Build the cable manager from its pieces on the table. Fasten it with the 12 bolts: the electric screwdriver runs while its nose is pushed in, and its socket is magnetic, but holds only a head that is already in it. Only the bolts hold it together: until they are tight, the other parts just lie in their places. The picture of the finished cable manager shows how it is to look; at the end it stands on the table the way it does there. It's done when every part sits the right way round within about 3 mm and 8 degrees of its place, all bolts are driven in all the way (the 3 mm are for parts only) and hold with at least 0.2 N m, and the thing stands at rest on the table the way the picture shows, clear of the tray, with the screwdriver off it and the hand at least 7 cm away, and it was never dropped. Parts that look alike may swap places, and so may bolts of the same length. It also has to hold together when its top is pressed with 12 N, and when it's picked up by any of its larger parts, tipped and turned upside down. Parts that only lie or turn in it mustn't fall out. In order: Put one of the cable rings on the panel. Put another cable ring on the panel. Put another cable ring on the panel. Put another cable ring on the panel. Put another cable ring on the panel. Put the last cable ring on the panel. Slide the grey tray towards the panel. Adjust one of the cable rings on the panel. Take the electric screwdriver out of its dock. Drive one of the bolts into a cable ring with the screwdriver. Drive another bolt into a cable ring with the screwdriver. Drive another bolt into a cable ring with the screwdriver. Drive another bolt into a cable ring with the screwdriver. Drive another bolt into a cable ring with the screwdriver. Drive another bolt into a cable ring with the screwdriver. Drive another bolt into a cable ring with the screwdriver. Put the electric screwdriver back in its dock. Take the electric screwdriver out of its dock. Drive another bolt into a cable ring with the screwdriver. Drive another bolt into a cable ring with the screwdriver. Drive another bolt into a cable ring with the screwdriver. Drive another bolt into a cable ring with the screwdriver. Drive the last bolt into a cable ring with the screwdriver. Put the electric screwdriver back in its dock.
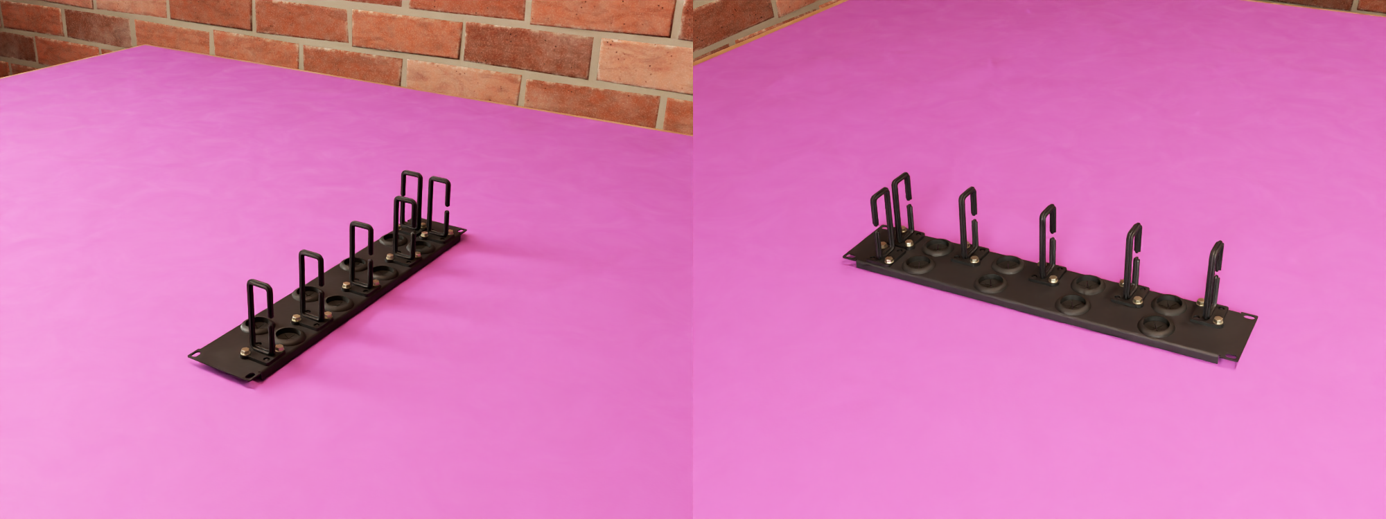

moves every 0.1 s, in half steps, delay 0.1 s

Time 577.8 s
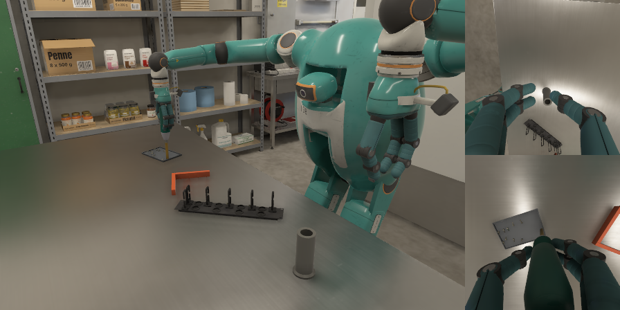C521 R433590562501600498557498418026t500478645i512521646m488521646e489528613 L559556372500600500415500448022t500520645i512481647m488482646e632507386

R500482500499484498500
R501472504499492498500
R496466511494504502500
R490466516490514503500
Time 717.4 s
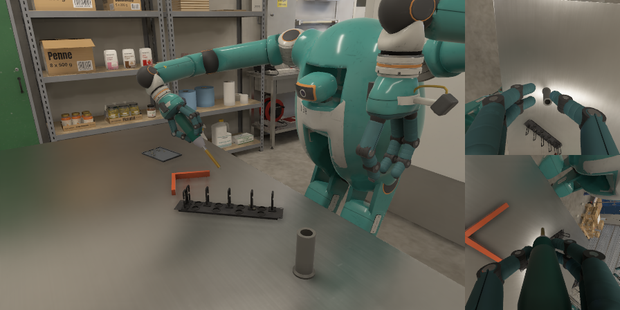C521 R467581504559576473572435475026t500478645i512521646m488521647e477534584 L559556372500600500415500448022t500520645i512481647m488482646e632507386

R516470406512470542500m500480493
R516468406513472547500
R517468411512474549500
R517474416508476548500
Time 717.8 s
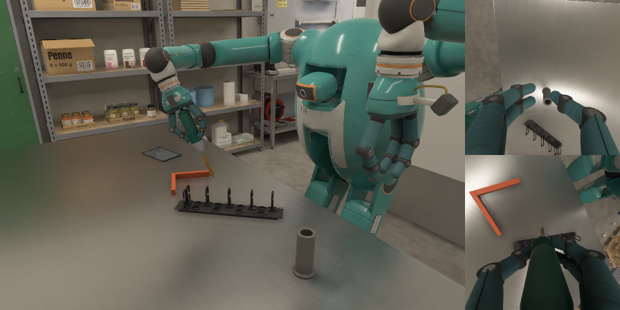C521 R470576485535593492593464489026t500478645i512521646m488521647e474526564 L559556372500600500415500448022t500520645i512481647m488482646e632507386

R516482428507480543500i500478492
R514500447505486535500m500479492
R512520464502490524500
R510538484i500477491
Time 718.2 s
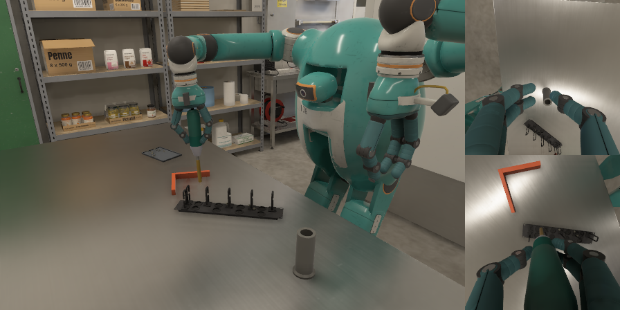C521 R473576471505600499600495502026t500478644i512522647m488522647e476519546 L559556372500600500415500448022t500520645i512481647m488482646e632507386

R509542495500498503500
R507538499t500527487
R506530498
R505520496
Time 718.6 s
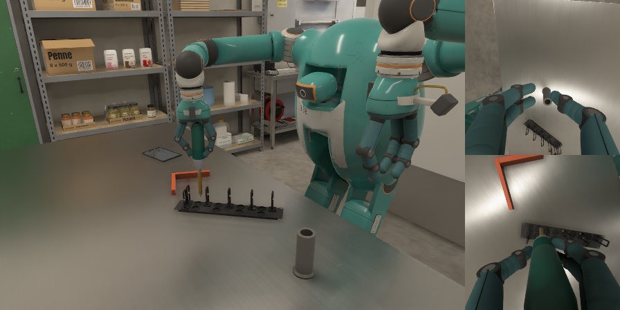C521 R474583470504600500600496503026t500478644i512522647m488522647e476523545 L559556372500600500415500448022t500520645i512481647m488482646e632507386

R503510497
hold
R500498500
hold
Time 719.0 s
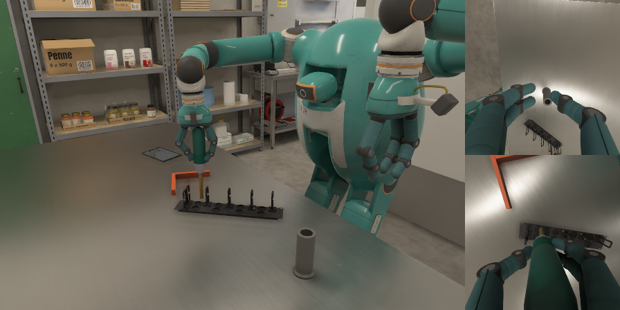C521 R475586469504600499600496503026t500478644i512522647m488522647e477524545 L559556372500600500415500448022t500520645i512481647m488482646e632507386

hold
hold
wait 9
Rt500527488
hold
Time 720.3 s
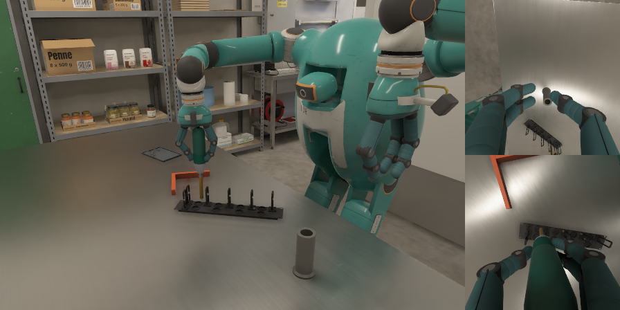C521 R475586469504600499600496503026t500478644i512522647m488522647e477524545 L559556372500600500415500448022t500520645i512481647m488482646e632507386

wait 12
Rm500478491
hold
hold
hold
hold
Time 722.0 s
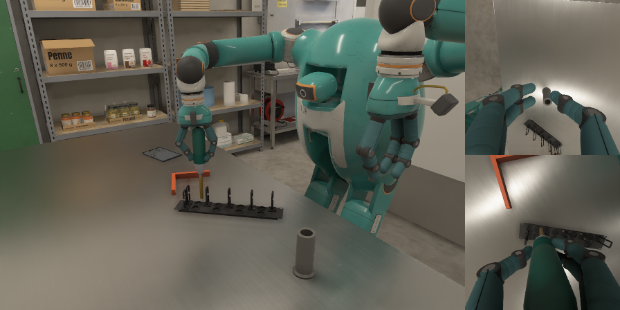C521 R475586469504600499600496503026t500478644i512522647m488521647e477524545 L559556372500600500415500448022t500520645i512481647m488482646e632507386

hold
R504498499
R507498499t500526488
R511498501
R511498501
R510498500
